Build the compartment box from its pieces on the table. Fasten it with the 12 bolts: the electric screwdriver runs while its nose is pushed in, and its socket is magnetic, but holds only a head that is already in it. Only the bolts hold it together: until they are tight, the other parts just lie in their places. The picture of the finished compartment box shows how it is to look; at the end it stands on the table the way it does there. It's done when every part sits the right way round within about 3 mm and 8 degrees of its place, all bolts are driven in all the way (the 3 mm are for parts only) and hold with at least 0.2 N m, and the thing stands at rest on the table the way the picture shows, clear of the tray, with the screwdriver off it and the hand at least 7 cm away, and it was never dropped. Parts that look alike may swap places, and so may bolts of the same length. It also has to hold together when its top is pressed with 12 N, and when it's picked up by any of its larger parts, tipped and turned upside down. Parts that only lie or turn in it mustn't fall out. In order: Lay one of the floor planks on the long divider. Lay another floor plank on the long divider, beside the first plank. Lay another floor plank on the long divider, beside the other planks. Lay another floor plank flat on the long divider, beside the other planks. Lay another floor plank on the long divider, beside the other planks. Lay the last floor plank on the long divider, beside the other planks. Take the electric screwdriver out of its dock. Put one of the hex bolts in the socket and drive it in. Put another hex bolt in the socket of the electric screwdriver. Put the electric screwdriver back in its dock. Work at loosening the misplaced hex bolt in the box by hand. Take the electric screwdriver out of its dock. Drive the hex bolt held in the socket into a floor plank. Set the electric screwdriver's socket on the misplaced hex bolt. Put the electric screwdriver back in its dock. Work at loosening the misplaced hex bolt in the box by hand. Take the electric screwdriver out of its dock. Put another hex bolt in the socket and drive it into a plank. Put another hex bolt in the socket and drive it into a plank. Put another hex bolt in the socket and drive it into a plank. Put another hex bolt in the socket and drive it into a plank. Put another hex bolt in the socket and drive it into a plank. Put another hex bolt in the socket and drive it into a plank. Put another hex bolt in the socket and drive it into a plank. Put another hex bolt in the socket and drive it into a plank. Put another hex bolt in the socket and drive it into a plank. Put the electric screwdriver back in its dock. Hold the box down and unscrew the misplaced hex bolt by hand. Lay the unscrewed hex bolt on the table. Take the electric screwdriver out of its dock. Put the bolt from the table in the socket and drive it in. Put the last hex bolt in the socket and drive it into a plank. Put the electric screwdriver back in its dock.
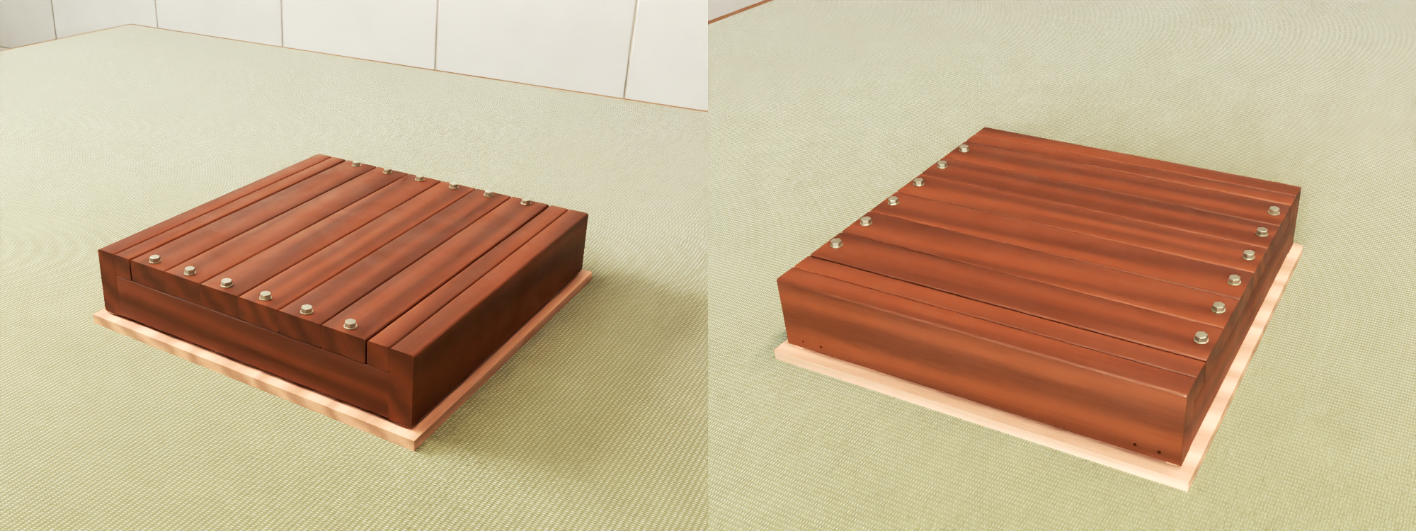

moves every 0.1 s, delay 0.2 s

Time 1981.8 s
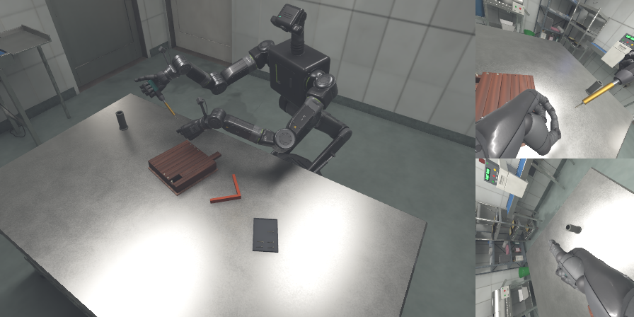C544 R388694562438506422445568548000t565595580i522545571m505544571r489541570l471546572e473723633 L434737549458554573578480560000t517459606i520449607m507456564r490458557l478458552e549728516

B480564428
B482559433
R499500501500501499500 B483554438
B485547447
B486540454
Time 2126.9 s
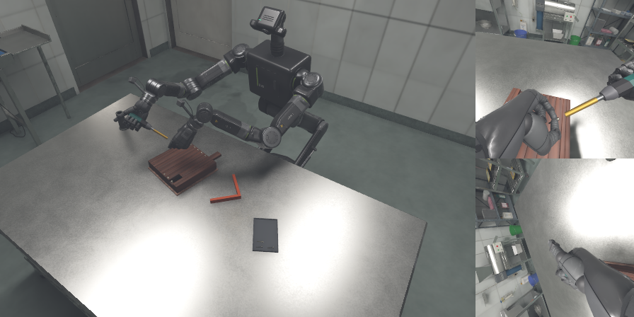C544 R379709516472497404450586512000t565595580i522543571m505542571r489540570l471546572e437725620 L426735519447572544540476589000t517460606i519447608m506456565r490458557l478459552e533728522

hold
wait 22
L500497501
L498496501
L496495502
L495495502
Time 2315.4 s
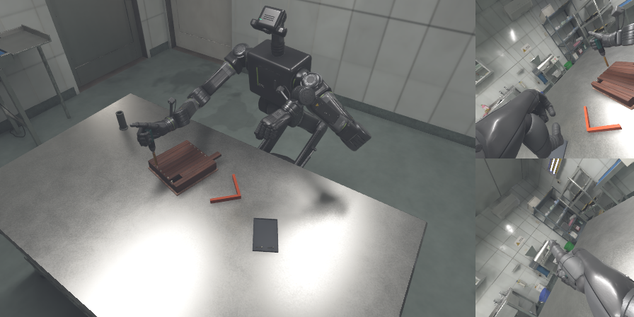C544 R407708487494497400400500506000t565595580i522543570m505542570r488539569l471546572e448730607 L524700482474595483580531551005t517468606i518438608m506457574r490460566l479461560e619708502

R501502501
R500501501
R500501501
R500500502
R500500502
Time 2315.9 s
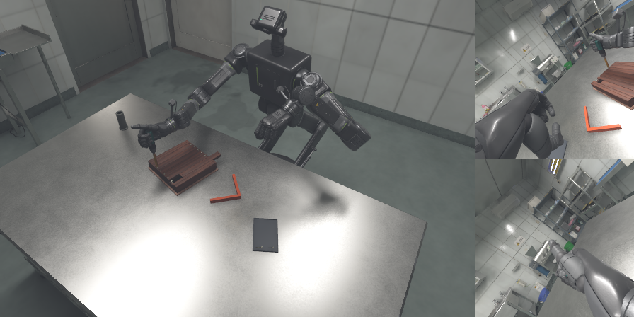C544 R407710487494497400400499506000t565595580i522543570m505542570r488539569l471546572e448731607 L524700482474595483580531551005t517468606i518438608m506457574r490460566l479461560e619708502

hold
hold
hold
hold
hold
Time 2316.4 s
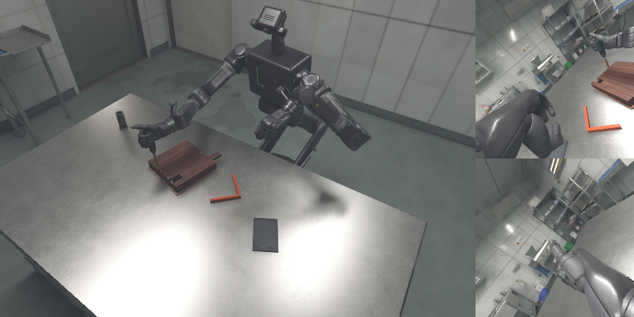C544 R407710487494497400400499506000t565595580i522543570m505542570r488539569l471546572e448731607 L524700482474595483580531551005t517468606i518438608m506457574r490460566l479461560e619708502

R500501501
R500503501
R500504501
R500505501
hold
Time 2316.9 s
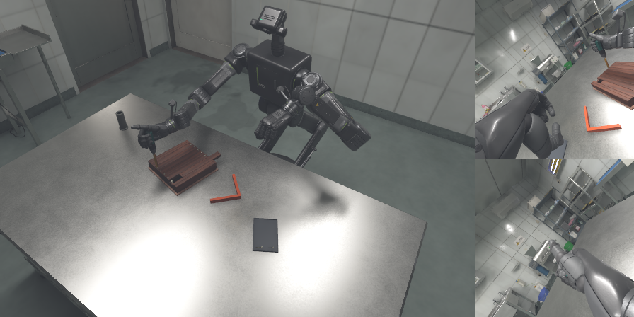C544 R407710487494497400400499506000t565595580i522543569m505542570r488539569l471546572e448731607 L524700482474595483580531551005t517468606i518438608m506457574r490460566l479461560e619708502

hold
R499503501
hold
hold
R500504502499500499500e516515494
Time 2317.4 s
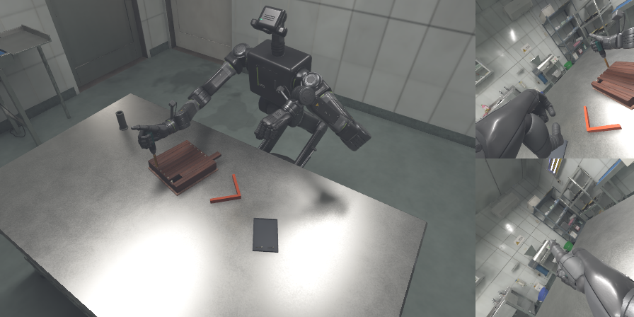C544 R407711487494498400400499506000t565595580i522543569m505542570r488539569l471546572e448731607 L524700482474595483580531551005t517468606i518438608m506457574r490460566l479461560e619708502

hold
R499506502
hold
hold
R499505502
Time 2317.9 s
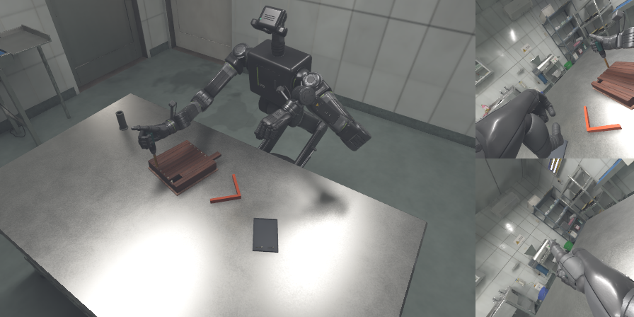C544 R407711486494498400400499506000t565595580i522543569m505542570r488539569l471546572e452734605 L524700482474595483580531551005t517468606i518438608m506457574r490460566l479461560e619708502

hold
R499505502
R499506502
hold
hold
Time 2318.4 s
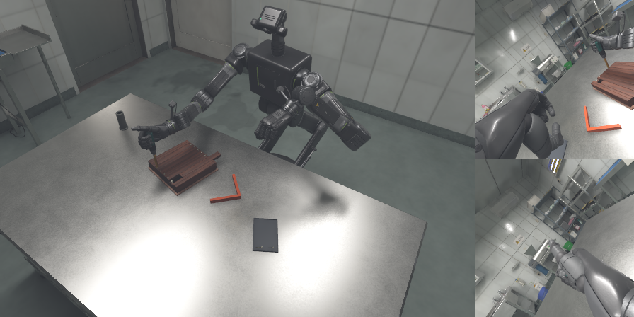C544 R407712486494498400400500506000t565595580i522543569m505542570r488539569l471546572e452734605 L524700482474595483580531551005t517468606i518438608m506457574r490460566l479461560e619708502

hold
R499506502
hold
hold
hold
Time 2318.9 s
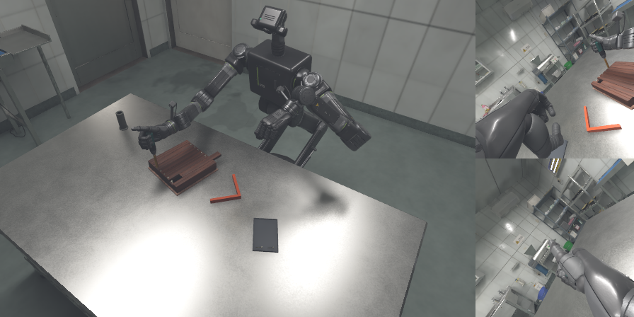C544 R407712486494498400400499506000t565595580i522543569m505542570r488539569l471546572e452734605 L524700482474595483580531551005t517468606i518438608m506457574r490460566l479461560e619708501

R499506502
hold
hold
hold
R499507502
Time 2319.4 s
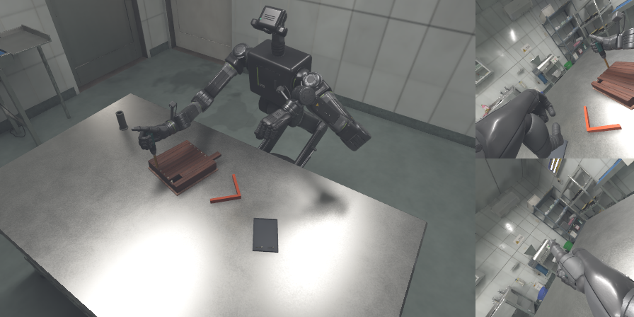C544 R407712486494498400400499506000t565595580i522543569m505542570r488539569l471546572e452734605 L524700482474595483580531551005t517468606i518438608m506457574r490460566l479461560e619708501

hold
hold
hold
R498506503
hold
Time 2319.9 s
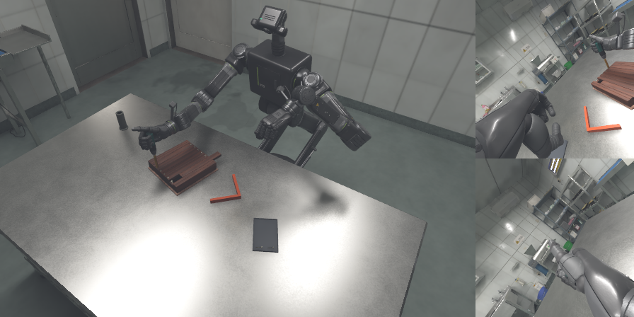C544 R407712486494498400400499506000t565595580i522543569m505542570r488539569l471546572e452735605 L524699482474595483580531551005t517468606i518438608m506457574r490460566l479461560e619708501

hold
R499506502
R499507502
hold
hold
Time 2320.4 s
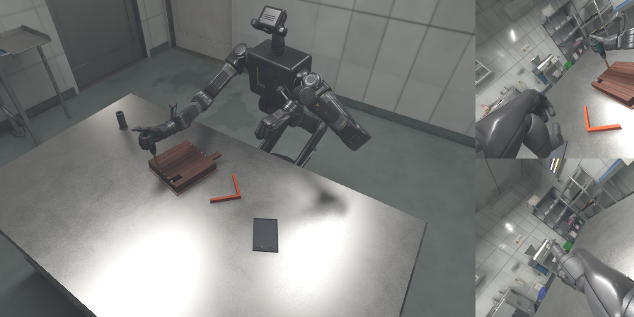C544 R407712486494498400400499506000t565595580i522543569m505542570r488539569l471546572e452735605 L524700482474595483580531551005t517468606i518438608m506457574r490460566l479461560e619708501

hold
hold
hold
hold
hold
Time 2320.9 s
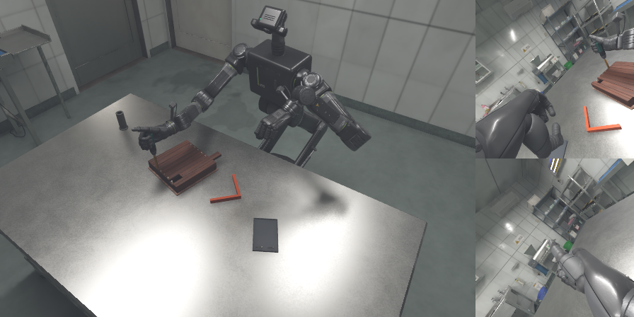C544 R407713486494498400400499506000t565595580i522543569m505542570r488539569l471546572e452735605 L524700482474595483580531551005t517468606i518438608m506457574r490460566l479461560e619708501

hold
hold
R499506502
hold
R499507502
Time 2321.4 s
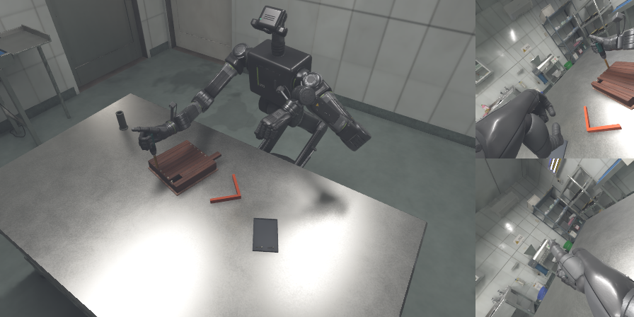C544 R407713486494498400400500506000t565595580i522543569m505542570r488539569l471546572e452735605 L524700482474595483580531551005t517468606i518438608m506457574r490460566l479461560e619708501

hold
L500499501
hold
R498506503i500501496m500501496
hold
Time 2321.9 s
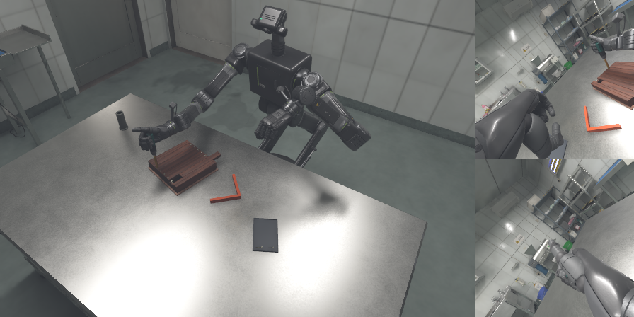C544 R407713486495498400400499505000t565595580i522542569m505541570r488539569l471546572e453735605 L524699482474595483580531551005t517468606i518438608m506457574r490460566l479461560e619708502

hold
R499507502
hold
hold
hold
hold
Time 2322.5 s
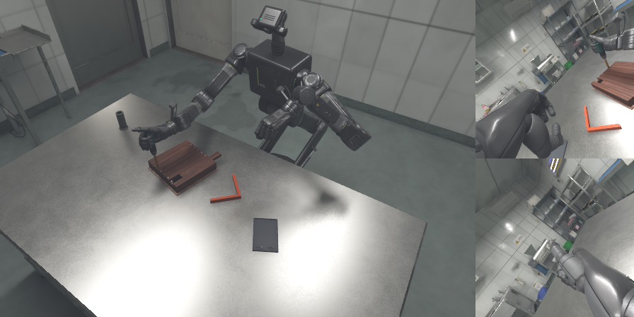C544 R407713486494498400400500506000t565595580i522542569m505541570r488539569l471546572e453735605 L524699482474595483580531551005t517468606i518438608m506457574r490460566l479461560e619708502

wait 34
R498504503
R498497503
R499487502
R500477502
R501466502e492486497
R502465502
R501472502
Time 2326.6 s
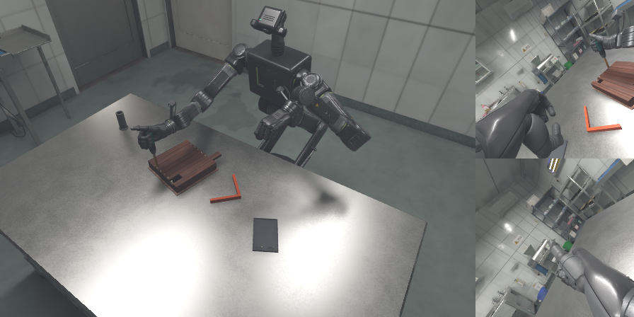C544 R407711486494498400400501506000t565595580i522542569m505541570r488539569l471546572e452734604 L524700482474595483580531551005t517468606i518438608m506457574r490460566l479461560e619708501

R500480502
R500487502
R500494502
hold
hold
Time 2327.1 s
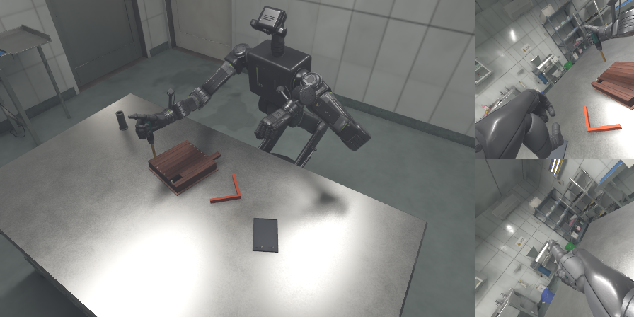C544 R407697486494497400400500506000t565595580i522542569m505541570r488539569l471546572e449728603 L524699482474595483580531551005t517468606i518438608m506457574r490460566l479461560e619708502

hold
hold
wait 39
B499502497
B495507490
B490515480
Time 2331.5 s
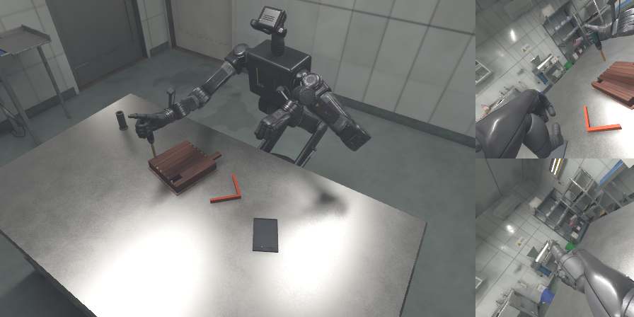C544 R407696487494496400400500506000t565595580i522542569m505541570r488539569l471546572e449728603 L524700482474595483580531551005t517468606i518438608m506457574r490460566l479461560e619708502

B485523471
B481531462
R502498500 B477538453
B474544445
B471549438
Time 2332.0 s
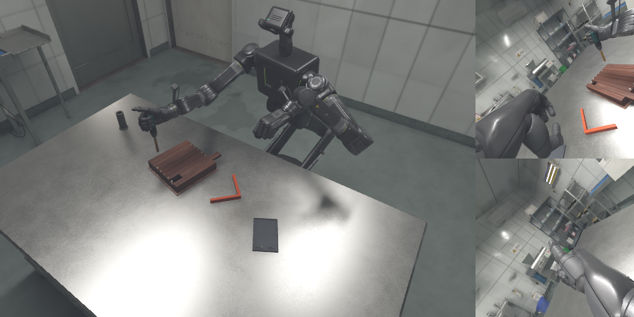C544 R407696500484496401401500516000t565595580i522542569m505541570r488539569l471546572e459728610 L523699483473595486585531543005t517468606i518438608m506457574r490460566l479461560e620708494

B468554432
B467557429
B466559426
R500499500501500500500 B465560424
B465561424
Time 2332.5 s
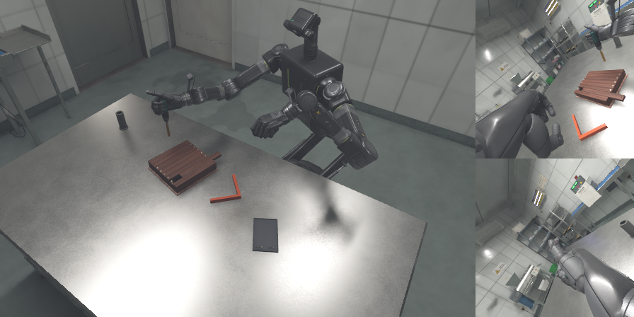C544 R413696530460496408408500540000t565595580i522542569m505541570r488539569l471546572e488728623 L521699486470595493593531521005t517468606i518438608m506457574r490460566l479461560e617708474

B465561424
R502497500 B466558427
B467556429
B470552435
B473546442
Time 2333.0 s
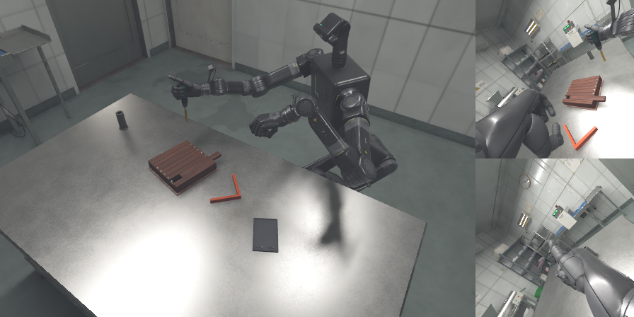C544 R427696561436497423423500564000t565595580i522542569m505541570r488539569l471546572e526728630 L519700489469595501595531494005t517468606i518438608m506457574r490460566l479461560e609708451

B475541448
B479535455
B483527465
B487520475
B492512485
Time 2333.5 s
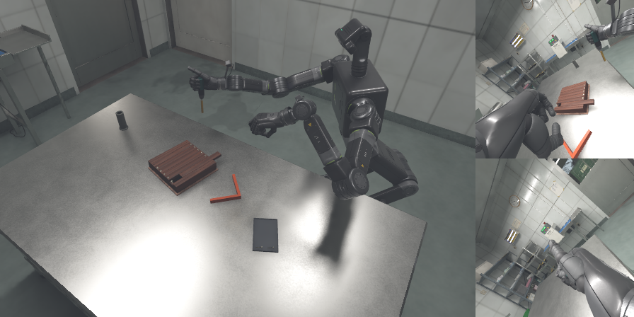C544 R443696580422497437437500578000t565595580i522542569m505541570r488539569l471546572e555728629 L519700491470595507592531476005t517468606i518438608m506457574r490460566l479461560e597709436

hold
hold
hold
hold
hold
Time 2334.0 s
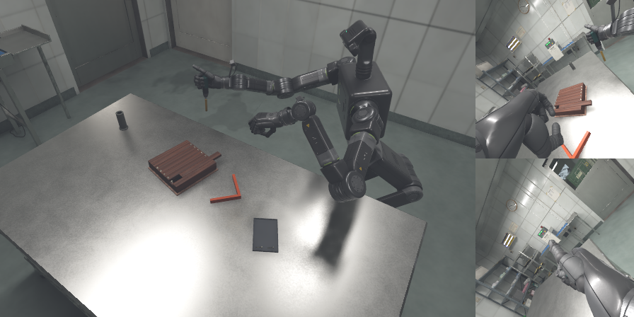C544 R446697584420497440440500580000t565595580i522542569m505541570r488539569l471546572e562728627 L518700492470595508591531472005t517468606i518438608m506457574r490460566l479461560e594709432

hold
hold
hold
hold
hold
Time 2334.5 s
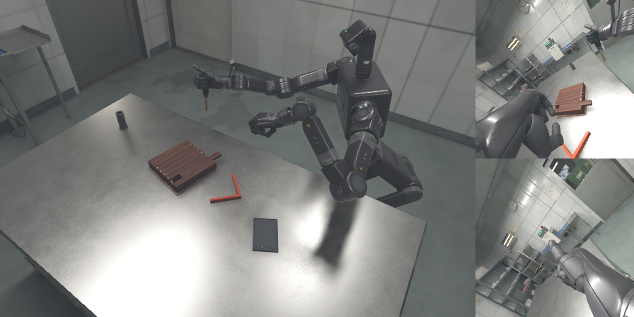C544 R446696583420497440440500580000t565595580i522542569m505541570r488539569l471546572e562728627 L519700491470595509591531472005t517468606i518438608m506457574r490460566l479461560e595708432

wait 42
L501499500t500498500i500502500
L502503494499502499500t500498499i500502499
L503507486498504498500t500496498i500504498m500500498r500500497l500499498
L503513475498507498500m500500497l501500497
L504517466498509497500m500500497r500500497l501500497
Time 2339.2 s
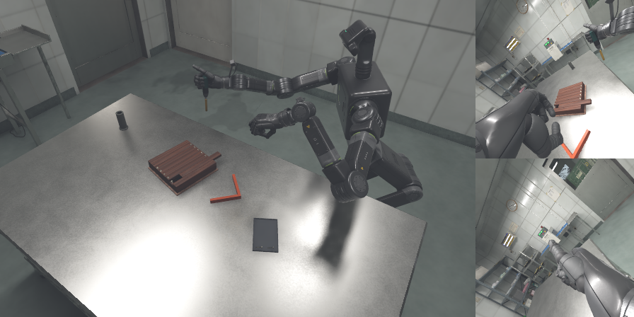C544 R446696584420497440440500580000t565595580i522542569m505541570r488539569l471546572e562728627 L519701490472596508591530470003t517466606i518440608m506457574r490460566l479461560e596708431

L505522460497510496500t500498500i500502500m500500497r500500497l500500497
L505524458496511495500m500500497r500500497
L504523457496511495500i500502500m500500497r500500497l500500498e538443494
L503521456496511496500t500502501i500499501m500500505r500500504l500500504
L504522456496511496500
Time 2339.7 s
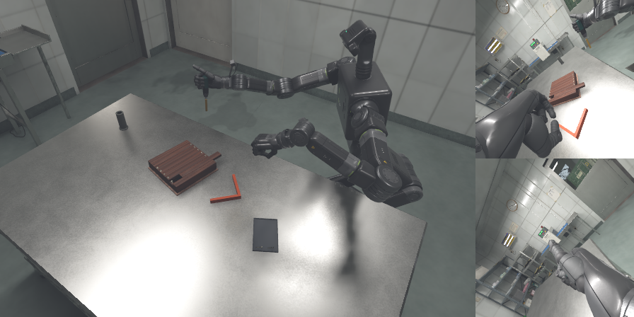C544 R446696583420497440440500580000t565595580i522542569m505541570r488539569l471546572e562728627 L521712471480598507586521454000t518463605i519443607m506457568r490460561l479461555e617696424

L505523457496512496500
L506525457496512496500r500500502
L506524458496512495500t500500501
L504523458496512495500
L503523458495512495500
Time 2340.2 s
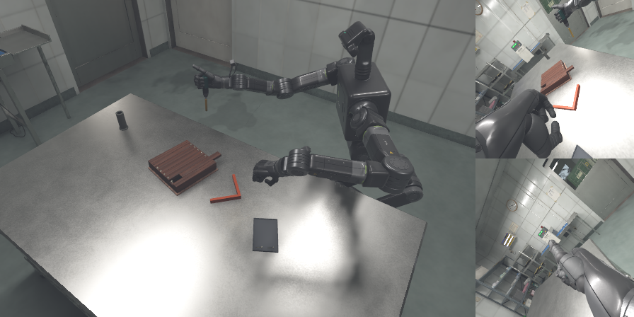C544 R446696583420497440440500580000t565595580i522542569m505541570r488539569l471546572e561728628 L523725448489599504576511436000t517465606i519442608m506457574r490460566l479461559e623685424

L504524457495511495500
L506524457495511495500
L506525457495512495500
L506525458495512495500e467525512
L505525462496511495500
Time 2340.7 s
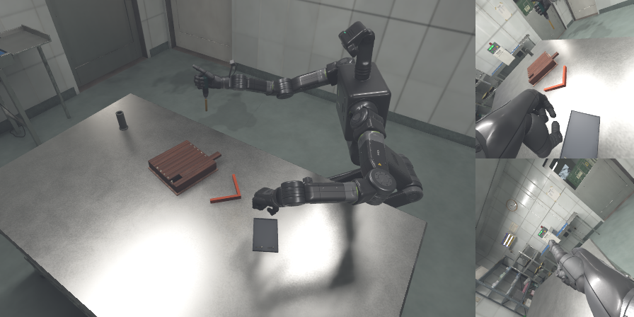C544 R446696583420497440440500580000t565595580i522542569m505541570r488539569l471546572e561729628 L525738425497600499562501422000t518464607i519442608m506457574r490460566l479461559e614700424

L505525467496509496500
L504529476496507497500
L503529482496505498500
L502527490498503498500
L501523495
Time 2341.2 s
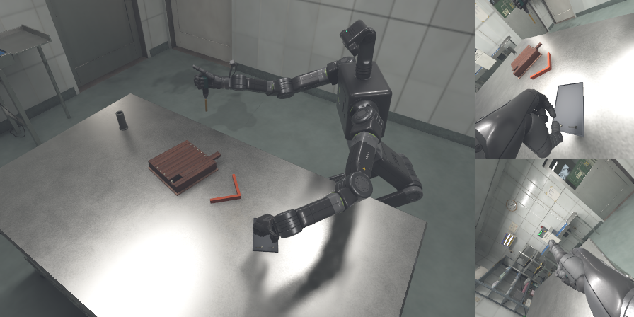C544 R446697584420497440440500580000t565595580i522542569m505541570r488539569l471546572e562728627 L527752408503600494549493413000t518464607i519442608m506457574r490460566l479461559e599709430

L500517499
L500511501
L501505502
hold
hold
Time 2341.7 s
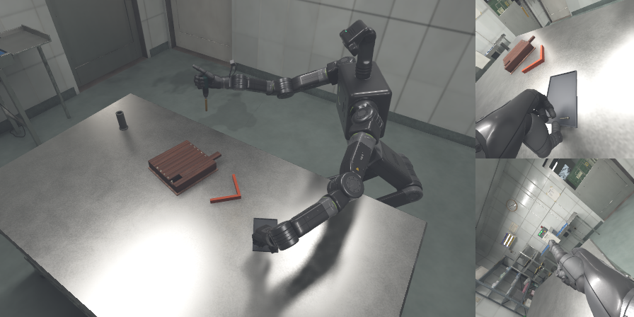C544 R446696584420497440440500580000t565595580i522542569m505541570r488539569l471546572e562728627 L527763405505600493547491412000t518464607i519442608m506457574r490460566l479461559e594712433

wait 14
L503499502
L507502506499502500500
L509505508499504500500
L507508507
L503508503
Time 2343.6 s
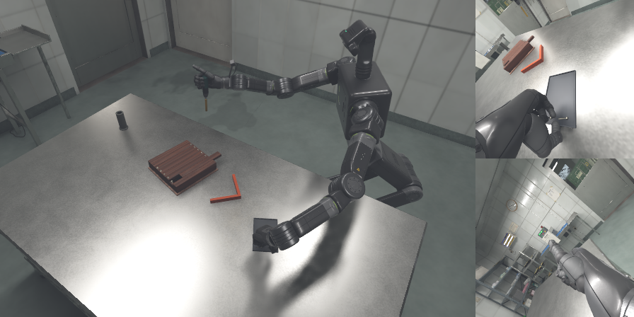C544 R446696584420497440440500580000t565595580i522542569m505541570r488539569l471546572e562728627 L527763406504600492547491412000t518464607i519442608m506457574r490460566l479461559e596712432

L502507502
L501505501
L501502501
L501500501
L502500501
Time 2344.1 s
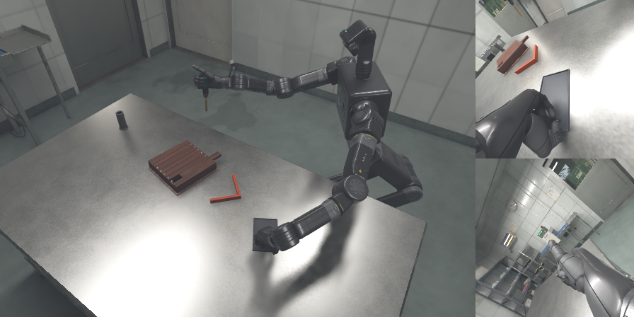C544 R446696584420497440440500580000t565595580i522542569m505541570r488539569l471546572e562728627 L529768407504600492544491411000t518464607i519442608m506457574r490460566l479461559e598714432

hold
L502500502
hold
hold
L501500501
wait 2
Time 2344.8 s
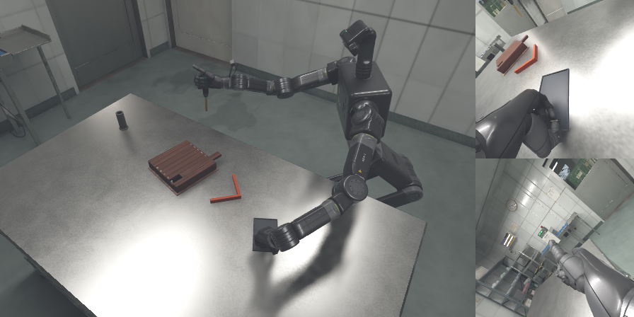C544 R446696584420497440440500580000t565595580i522542569m505541570r488539569l471546572e562728627 L529768407504600491544490411000t517464606i519442608m506457574r490460566l479461559e598715432

hold
L501500502t500501501
L501500503
L500500504
L500500505
L500499505
L500499504
